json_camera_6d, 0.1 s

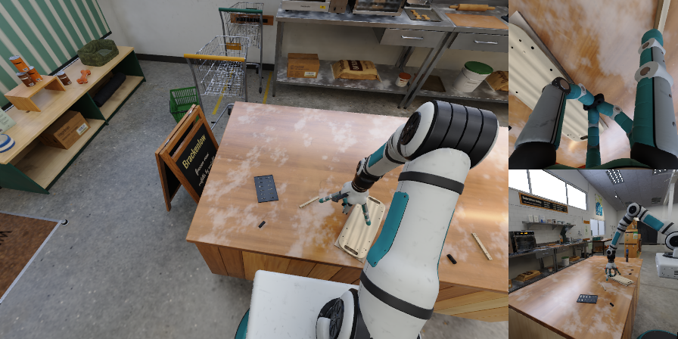R 394 157 952, 0 62 78, 51 -67 54, 10, tips 0 -12 132, 100 -33 140, 8 11 132, -8 11 132, -100 -32 140. Base. Camera 900, 0 -62 -78
{"arm": {"position": [0.394, 0.157, 0.952], "rotation": [-0.859, -0.403, 0.316, 0.512, -0.670, 0.537], "gripper": 0.010, "thumb": [0.000, -0.012, 0.132], "index": [0.100, -0.033, 0.140], "middle": [0.008, 0.011, 0.132], "ring": [-0.008, 0.011, 0.132], "little": [-0.100, -0.032, 0.140]}, "base": [0.000, 0.000, 0.000]}

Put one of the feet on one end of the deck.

{"arm": {"position": [0.439, 0.141, 0.965], "rotation": [-0.826, -0.440, 0.353, 0.564, -0.649, 0.510], "gripper": 0.000, "thumb": [0.000, -0.009, 0.130], "index": [0.101, -0.032, 0.140], "middle": [0.007, 0.007, 0.130], "ring": [-0.007, 0.007, 0.130], "little": [-0.100, -0.032, 0.140]}, "base": [0.000, 0.000, 0.000]}
